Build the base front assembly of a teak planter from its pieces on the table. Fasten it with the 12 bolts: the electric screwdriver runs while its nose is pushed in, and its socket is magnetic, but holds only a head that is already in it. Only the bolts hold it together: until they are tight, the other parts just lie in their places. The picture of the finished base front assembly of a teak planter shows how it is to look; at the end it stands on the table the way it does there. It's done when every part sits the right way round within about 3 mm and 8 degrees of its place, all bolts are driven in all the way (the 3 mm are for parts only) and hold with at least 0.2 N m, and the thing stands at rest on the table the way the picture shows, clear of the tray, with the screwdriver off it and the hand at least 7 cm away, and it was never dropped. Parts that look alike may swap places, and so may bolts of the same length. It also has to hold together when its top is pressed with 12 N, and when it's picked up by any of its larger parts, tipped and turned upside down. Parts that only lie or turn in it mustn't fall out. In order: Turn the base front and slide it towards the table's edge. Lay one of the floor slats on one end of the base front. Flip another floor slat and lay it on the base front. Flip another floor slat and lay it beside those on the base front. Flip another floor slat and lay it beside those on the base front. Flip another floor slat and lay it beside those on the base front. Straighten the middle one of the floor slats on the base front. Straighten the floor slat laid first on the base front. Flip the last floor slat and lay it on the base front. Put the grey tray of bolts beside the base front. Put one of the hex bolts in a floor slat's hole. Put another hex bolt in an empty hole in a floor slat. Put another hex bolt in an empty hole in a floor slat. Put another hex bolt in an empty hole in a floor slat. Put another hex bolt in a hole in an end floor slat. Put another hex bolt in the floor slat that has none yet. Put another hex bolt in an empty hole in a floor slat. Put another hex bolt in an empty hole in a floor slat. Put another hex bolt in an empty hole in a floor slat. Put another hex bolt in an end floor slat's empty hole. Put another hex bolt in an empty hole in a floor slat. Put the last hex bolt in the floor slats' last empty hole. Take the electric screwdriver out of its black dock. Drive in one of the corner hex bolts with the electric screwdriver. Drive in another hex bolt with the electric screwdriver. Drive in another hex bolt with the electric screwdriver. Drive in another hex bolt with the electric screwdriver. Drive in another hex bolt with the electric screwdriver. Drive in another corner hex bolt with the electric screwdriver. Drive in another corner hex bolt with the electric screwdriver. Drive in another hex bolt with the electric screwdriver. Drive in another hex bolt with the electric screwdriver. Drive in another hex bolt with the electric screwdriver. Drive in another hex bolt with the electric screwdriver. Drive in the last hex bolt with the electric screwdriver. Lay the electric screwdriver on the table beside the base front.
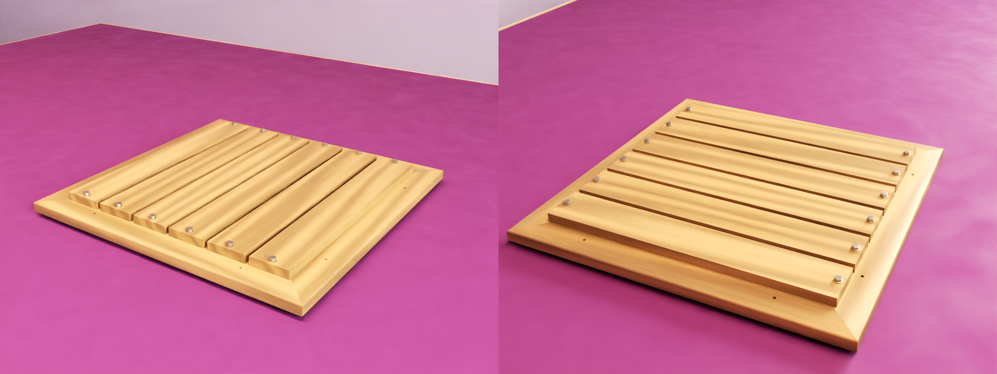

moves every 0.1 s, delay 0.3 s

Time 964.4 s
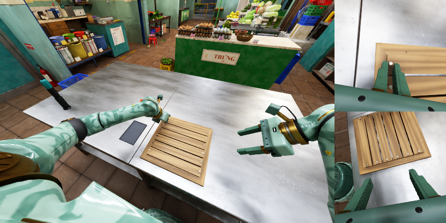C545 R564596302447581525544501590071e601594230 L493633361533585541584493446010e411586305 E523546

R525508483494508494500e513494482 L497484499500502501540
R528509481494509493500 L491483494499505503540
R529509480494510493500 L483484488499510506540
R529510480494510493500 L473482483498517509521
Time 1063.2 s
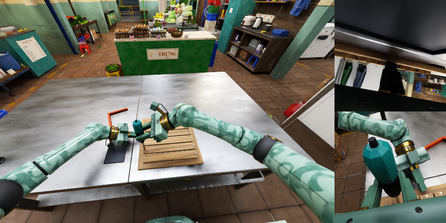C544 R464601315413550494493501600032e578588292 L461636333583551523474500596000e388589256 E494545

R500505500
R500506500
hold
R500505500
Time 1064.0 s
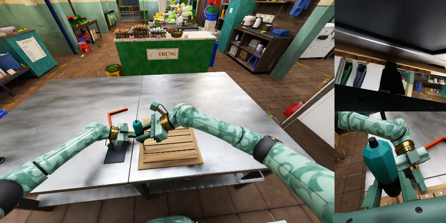C544 R464601315413550494493501600032e578588291 L461636333583551523474500596000e388589256 E494545

R500505500
hold
hold
R500505499
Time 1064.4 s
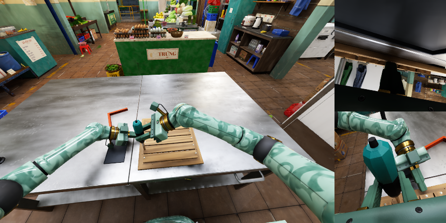C544 R464601315413550494493501600032e578588291 L461636333583551523474500596000e388589256 E494545

hold
R500505500
hold
R500505500
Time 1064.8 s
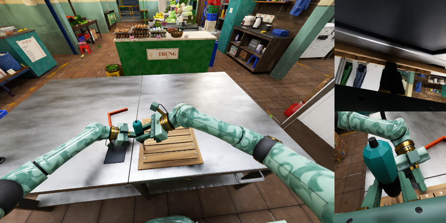C544 R464602314413550494493501600032e578588291 L461636333583551523474500596000e388589256 E494545

hold
hold
R500506500
hold
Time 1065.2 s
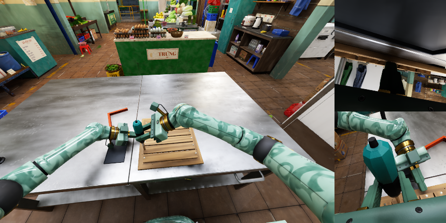C544 R464602315413550494493501600032e578588291 L461636333583551523474500596000e388589256 E494545

R500505500
hold
hold
R500505500
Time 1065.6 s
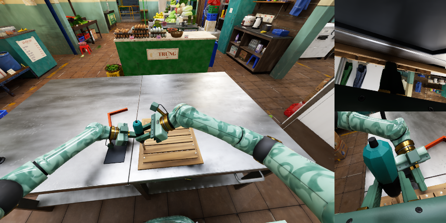C544 R464602315413550494493501600032e578588291 L461636333583551523474500596000e388589256 E494545

hold
hold
R500506500
hold
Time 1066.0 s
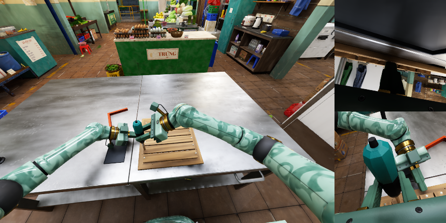C544 R464602315413550494493501600032e578588291 L461636333583551523474500596000e388589256 E494545

hold
R500505500
hold
hold
hold
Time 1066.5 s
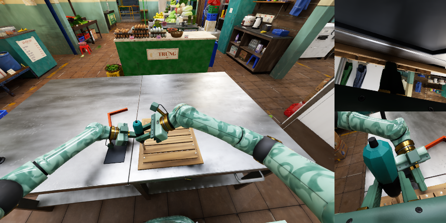C544 R464602315413550494493501600032e578588291 L461636333583551523474500596000e388589256 E494545

Re507482511
hold
R501505500
hold
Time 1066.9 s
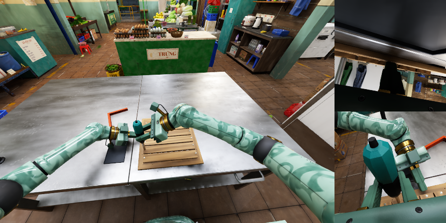C544 R464602315413550494493501600031e579585293 L461636333583551523474500596000e388589256 E494545

R501502500
R501498500
R501493500
R501488499
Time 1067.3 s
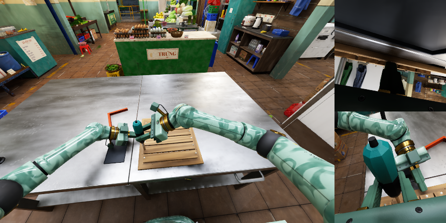C544 R464602315413549494494501600032e580583294 L461636333583551523474500596000e388589256 E494545

R501484497
R500486494
R500493487
R502498480
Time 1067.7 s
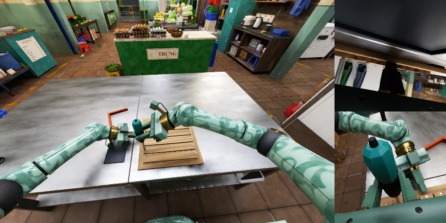C544 R465598314414550494494501600032e580581296 L461636333583551523474500596000e388589256 E494545

R502500478499500501500
R501499481
R500499488
hold
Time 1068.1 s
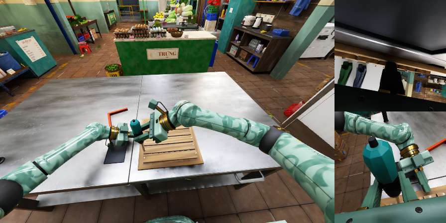C544 R465596308414551494494501600032e582581295 L461636333583551523474500596000e388589256 E494545

R500499499500500500500
hold
hold
hold
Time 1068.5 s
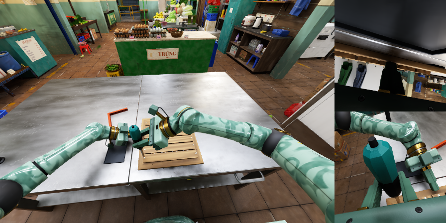C544 R465596304414550494494502600032e582582294 L461636333583551523474500596000e388589256 E494545

hold
hold
hold
hold
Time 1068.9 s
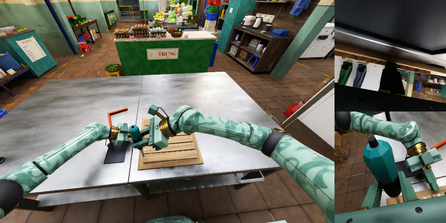C544 R465596304414550494494502600032e582582294 L461636333583551523474500596000e388589256 E494545

hold
hold
hold
hold
